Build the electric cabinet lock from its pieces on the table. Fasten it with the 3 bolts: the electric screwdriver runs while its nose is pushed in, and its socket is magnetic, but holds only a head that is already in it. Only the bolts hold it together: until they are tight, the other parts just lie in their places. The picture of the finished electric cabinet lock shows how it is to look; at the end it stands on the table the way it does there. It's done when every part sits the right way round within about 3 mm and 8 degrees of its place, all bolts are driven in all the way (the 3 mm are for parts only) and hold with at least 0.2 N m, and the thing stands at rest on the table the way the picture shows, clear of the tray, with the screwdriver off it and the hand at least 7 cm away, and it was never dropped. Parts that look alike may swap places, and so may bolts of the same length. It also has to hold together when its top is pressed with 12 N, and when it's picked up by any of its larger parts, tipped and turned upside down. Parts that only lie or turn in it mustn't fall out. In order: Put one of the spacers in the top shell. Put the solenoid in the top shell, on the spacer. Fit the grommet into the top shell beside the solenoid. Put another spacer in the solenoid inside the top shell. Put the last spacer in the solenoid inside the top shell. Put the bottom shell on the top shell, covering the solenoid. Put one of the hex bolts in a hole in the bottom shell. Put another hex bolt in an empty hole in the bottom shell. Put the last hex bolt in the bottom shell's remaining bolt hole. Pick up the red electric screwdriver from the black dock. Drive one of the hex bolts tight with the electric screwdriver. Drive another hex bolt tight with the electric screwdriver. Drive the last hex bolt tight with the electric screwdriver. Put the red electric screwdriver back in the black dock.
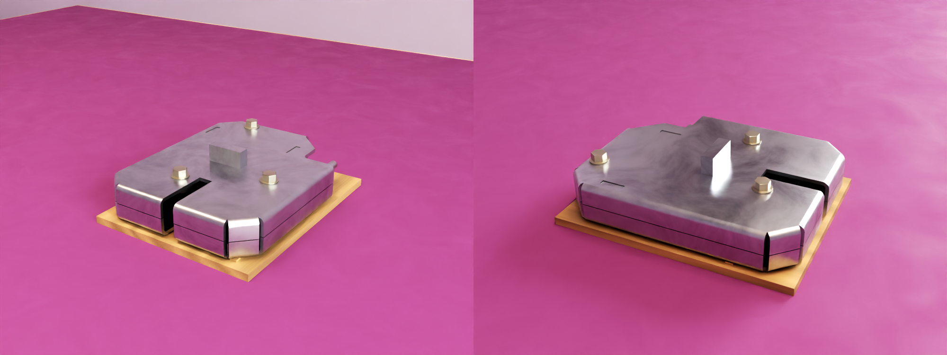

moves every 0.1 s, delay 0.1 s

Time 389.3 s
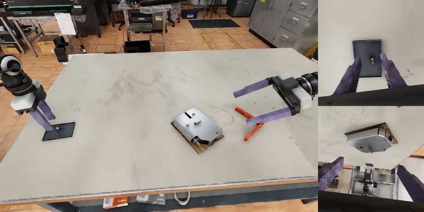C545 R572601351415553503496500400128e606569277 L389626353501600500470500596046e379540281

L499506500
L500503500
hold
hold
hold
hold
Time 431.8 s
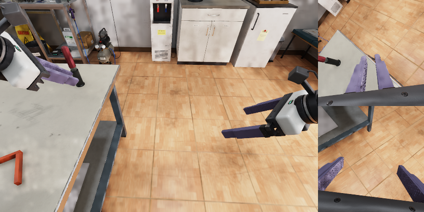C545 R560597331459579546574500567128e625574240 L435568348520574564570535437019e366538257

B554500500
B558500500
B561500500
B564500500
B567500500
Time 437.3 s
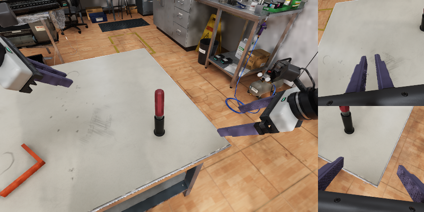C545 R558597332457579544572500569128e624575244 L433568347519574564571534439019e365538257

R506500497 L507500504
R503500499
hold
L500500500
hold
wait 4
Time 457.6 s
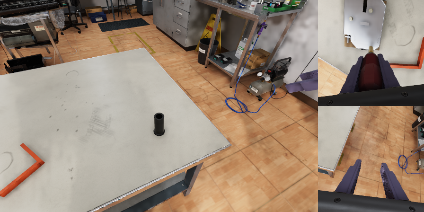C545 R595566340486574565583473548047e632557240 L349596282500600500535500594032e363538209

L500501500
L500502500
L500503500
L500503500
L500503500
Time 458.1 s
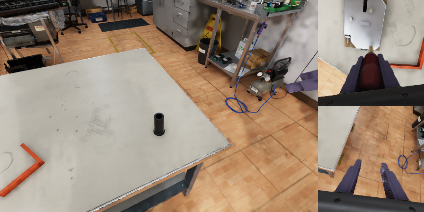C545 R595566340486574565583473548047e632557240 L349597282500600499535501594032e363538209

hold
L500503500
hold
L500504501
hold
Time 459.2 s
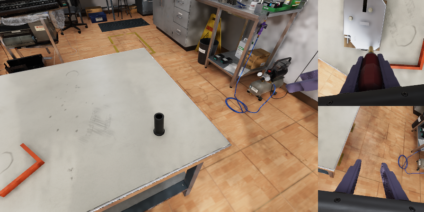C545 R595566340486574565583473548047e632557240 L349598282500600499535501594032e363538209

L500503501501500500500
hold
L500503501
hold
L500503501
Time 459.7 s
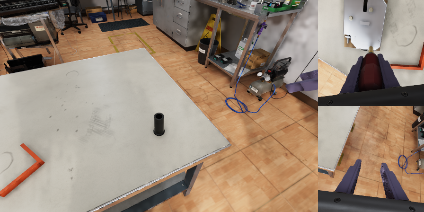C545 R595566340486574565583473548047e632557240 L349598282500600499535501594032e363537209

hold
L500503501
hold
L500503501
hold
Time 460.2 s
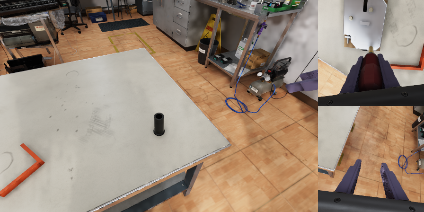C545 R595566340486574565583473548047e632557240 L349598282500600499535501594032e363537209

L500503501
L500504501
hold
hold
hold
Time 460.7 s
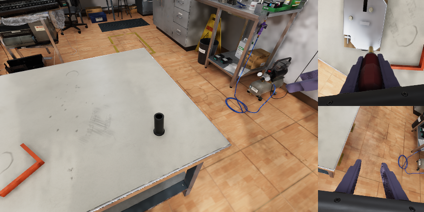C545 R595566340486574565583473548047e632557240 L349599282500600499535501594032e363537209

hold
L500502501
hold
Le516392514
hold
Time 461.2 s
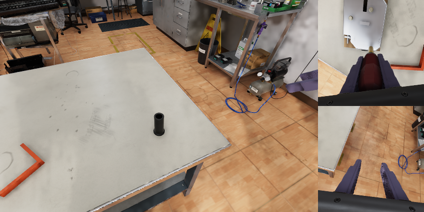C545 R595566340486574565583473548047e632557240 L349599282500600499535501594032e363537209

L501503502
L502504505
L502505505
L501505503
L500505501
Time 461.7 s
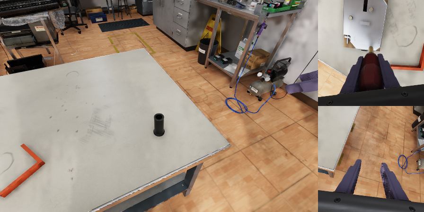C545 R595567340486574565584473548047e632556239 L348600281500600500535500594032e367512212

hold
hold
L500505501
hold
L500505501
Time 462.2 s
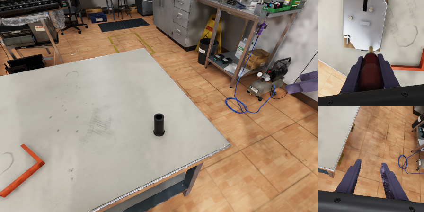C545 R595567340486574565583473548047e632556239 L348601282500600499535501594032e367511213

hold
hold
L500505501
L500506501
hold
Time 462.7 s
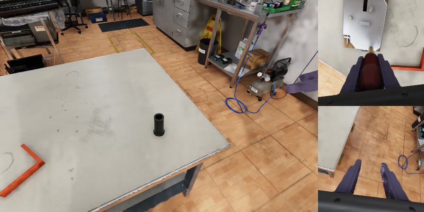C545 R595567340486574565583473548047e632556239 L348601282500600499535501594032e367511213

hold
hold
hold
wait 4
L500504501
L500502501
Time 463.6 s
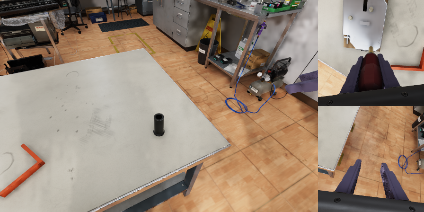C545 R595567340486574565583473548047e632556239 L348601282500600499535501594032e367512213

L500499500
L500495500
L500493500500500500500
L500490501
L500489500
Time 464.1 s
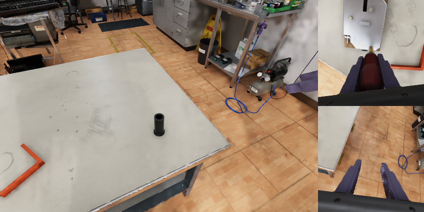C545 R595567340486574565583473548047e633556239 L349599282500600499535501594032e368511212

L500492500
L500495500
hold
hold
hold
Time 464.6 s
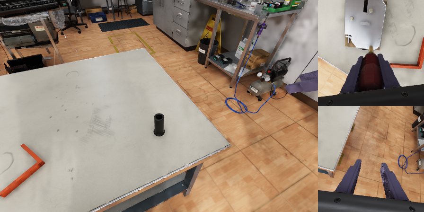C545 R595567340486574565583473548047e633556239 L349596282500600499535501594032e368510212

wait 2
L500496500
L498493500
L494492500
L489492499
L481492498
L473493498
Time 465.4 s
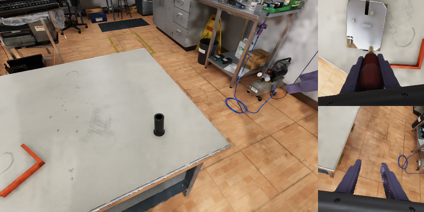C545 R595567340486574565583473548047e633556239 L346593282500600499535501594032e368510212

L467495497
L464497497
L465498497
L469500498
L476502498
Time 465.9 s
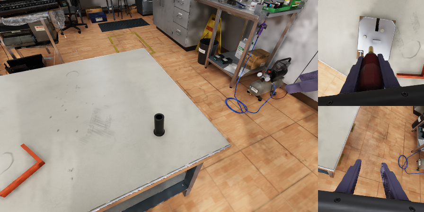C545 R595567340486574565583473548047e633556239 L326591280501600499535500594032e365515218

L483502499
L490502500
L495502500
hold
hold
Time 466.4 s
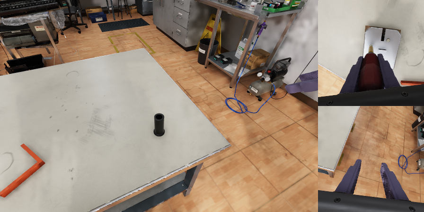C545 R595567340486574565583473548047e633556239 L320593280500600499535501594032e364517220

hold
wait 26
L501500500
L501502500
L500503500500500499500
L500503500
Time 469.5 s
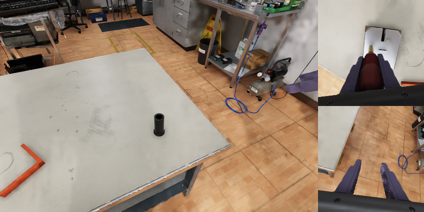C545 R595567340486574565583473548047e633556239 L320595280501600499535500594032e364517221

L500502499
L500502499
L500502500
L501502500
L500502500
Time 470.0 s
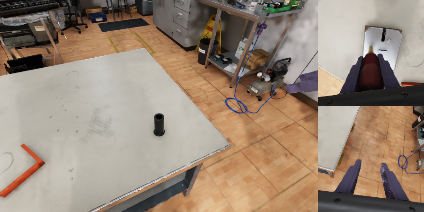C545 R595567340486574565583473548047e633556239 L320597280501600499535500594032e364518221

L500502500
L500502500
L500503500
L500504500
L500504500
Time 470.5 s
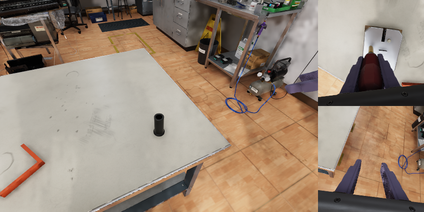C545 R595567340486574565583473548047e632556239 L319597280501600499535500594032e363518221

hold
L500504500
hold
L501504501
L501504500
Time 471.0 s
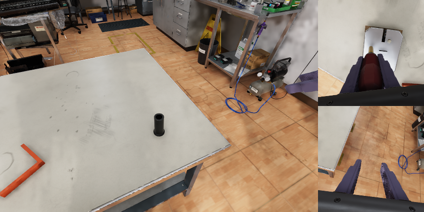C545 R595567340486574565583473548047e632556239 L319598280500600499535500594032e363518221

L501502500
L501503500
hold
L500504500
hold
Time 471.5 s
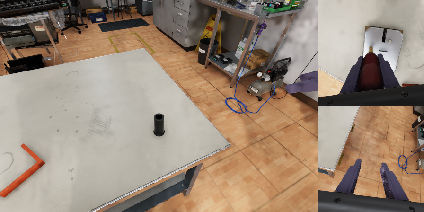C545 R595567340486574565583473548047e632556239 L319599280500600499535501594032e363518221

L501504500
hold
L501504500
hold
L501504500
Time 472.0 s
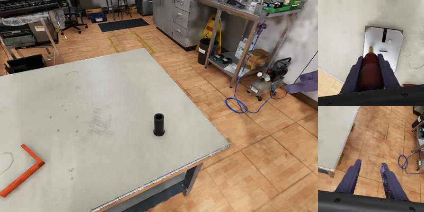C545 R595567340486574565583473548047e632556239 L319599280500600500535500594032e363518221

hold
hold
L501504501
hold
L501504500
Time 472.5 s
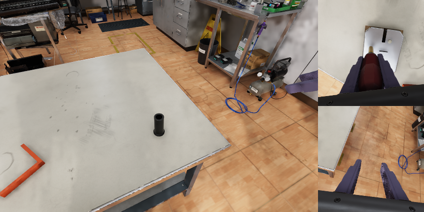C545 R595567340486574565583473548047e632556239 L319599280500600499535501594032e363518221

L501504500
L501504500
hold
hold
L501504500
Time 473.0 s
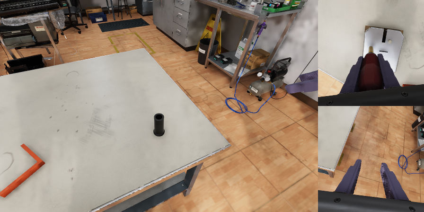C545 R595567340486574565583473548047e632556239 L319600280500600499535500594032e363518221

L501505500
hold
hold
hold
hold
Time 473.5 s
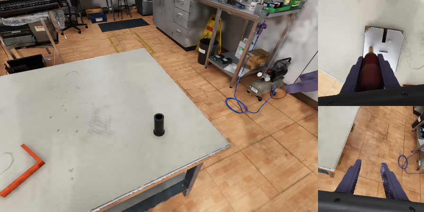C545 R595567340486574565583473548047e632556239 L319600280500600500535500594032e363518221

Le509467521
hold
L501504501
hold
L501506500
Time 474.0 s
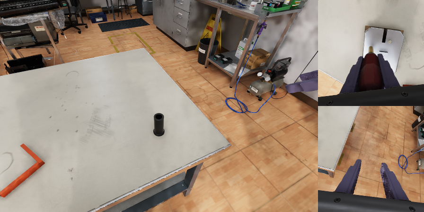C545 R595567340486574565583473548047e632556239 L319600280500600499535501594032e365510226

L501506500
hold
L501506500
L501507500
hold
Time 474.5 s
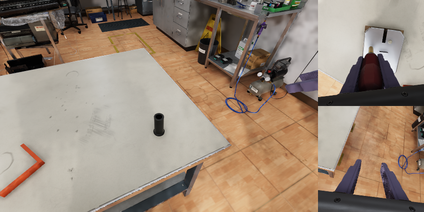C545 R595567340486574565583473548047e632556239 L319601280500600500535500594032e365510226

hold
hold
hold
hold
L501507500
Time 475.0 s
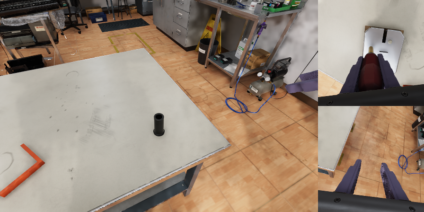C545 R595567340486574565583473548047e632556239 L319601280500600500535500594032e365510226

hold
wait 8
L501506500e502492509
L501504500
L501501500500500500500
L501497500
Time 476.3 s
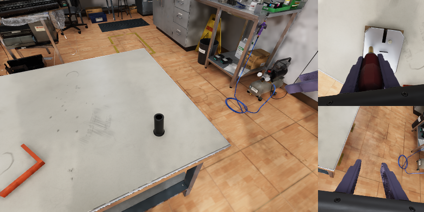C545 R595567340486574565583473548047e632556239 L319601280500600500535500594032e366508228

L500494500
L500492500
L501489500
L501490500
L500495500
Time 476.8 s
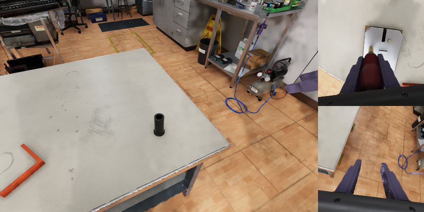C545 R595567340486574565583473548047e632556239 L320597279500600500535500594032e367506227

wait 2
L500498500
hold
L500498500
L500496500
L500493501
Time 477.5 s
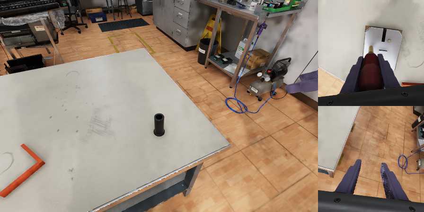C545 R595567340486574565583473548047e633556239 L320597279501600500535500594032e368506227

L501491504
L502490510
L503490517
L504492522
L504496525
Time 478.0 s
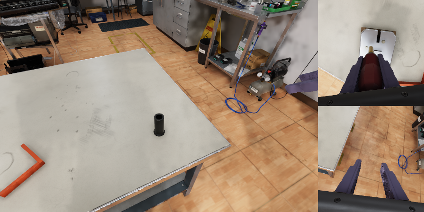C545 R595567340486574565583473548047e633556239 L320592285500600500535500594032e368505230

L505499525
L503501521500500500500
L502503515
L501503508
L501501503
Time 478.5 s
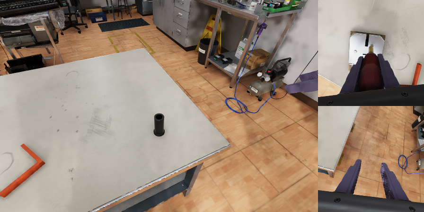C545 R595567340486574565583473548047e633556239 L322593296501600499535501594032e366510238

hold
L500499500
hold
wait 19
L500499500
L500501500
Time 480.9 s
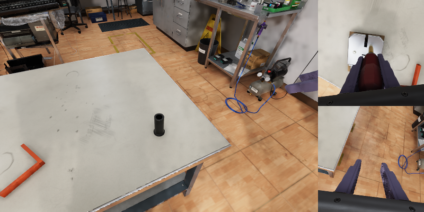C545 R595567340486574565583473548047e633556239 L322593297501600499535500594032e366510238

L500503500
L500503500
L500501500
L500501500
L501502500
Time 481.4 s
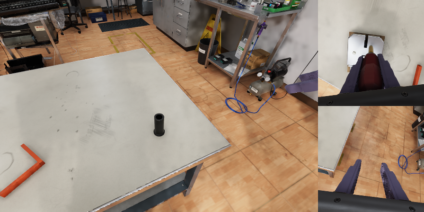C545 R595567340486574565583473548047e633556239 L322595297501600499535500594032e366511239

L501502500
L500501500
L500501500
L500502500
L500502500
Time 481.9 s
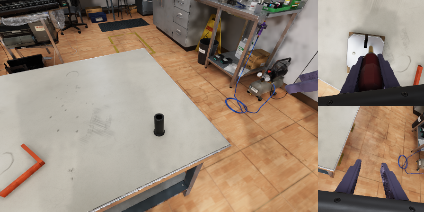C545 R595567340486574565583473548047e633556239 L322597297501600499535500594032e365512239

L500502500
L500503500
L500504500
L500504500
L500504500
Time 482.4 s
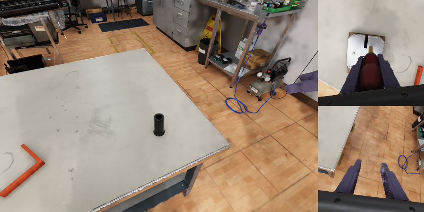C545 R595567340486574565583473548047e632556239 L322597297500600499535501594032e365512239

L500505500
hold
hold
L500504500
L501505500500500500500
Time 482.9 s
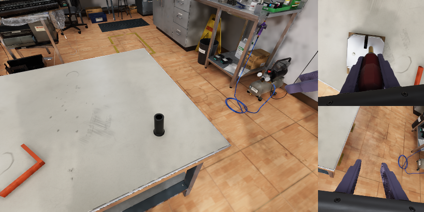C545 R595567340486574565583473548047e632556239 L322599297501600499535500594032e365513239

hold
L500502500
L500504500
hold
hold
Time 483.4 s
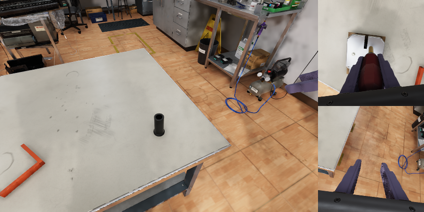C545 R595567340486574565583473548047e632556239 L322599297500600499535501594032e365513239

L500504500
hold
hold
L500504501
hold
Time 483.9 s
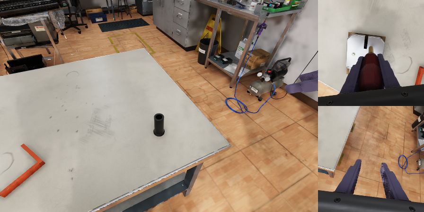C545 R595567340486574565583473548047e632556239 L322599297500600499535501594032e365513239

L500504500
L500504500
L500504500
hold
L500504500
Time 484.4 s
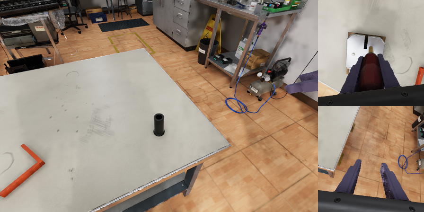C545 R595567340486574565583473548047e632556239 L322599297500600499535501594032e365513239

L500505500
hold
hold
hold
hold
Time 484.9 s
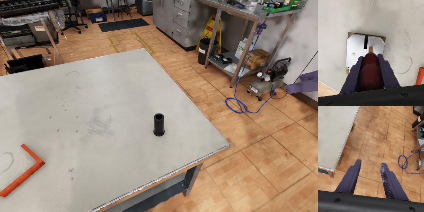C545 R595567340486574565583473548047e632556239 L322600297500600499535501594032e365513239

hold
hold
hold
hold
L500504500
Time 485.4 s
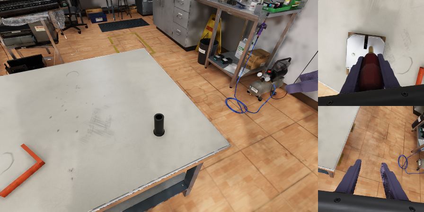C545 R595567340486574565583473548047e632556239 L322600297500600499535501594032e365513239

L500505500
L500505500
L500505501
L500505501
L500505500
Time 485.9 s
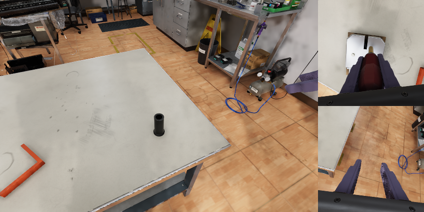C545 R595567340486574565583473548047e632556239 L322601297500600499535501594032e365513239

L500506500
hold
hold
L500506500
L500507500
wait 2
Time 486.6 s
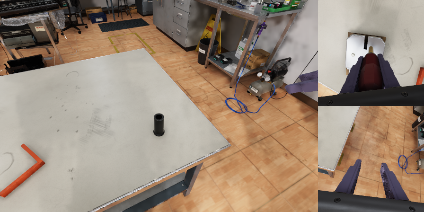C545 R595567340486574565583473548047e632556239 L322601297500600499535501594032e364514239

hold
hold
hold
L500508500
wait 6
L500506500
L500503500
L500499500
L501495500
L501493500
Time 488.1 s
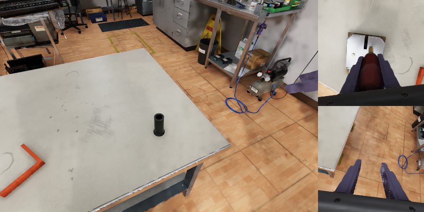C545 R595567340486574565583473548047e632556239 L322600297500600499535501594032e365513239

L501491500500500500500
L501489500
L500492500
L499496500
hold
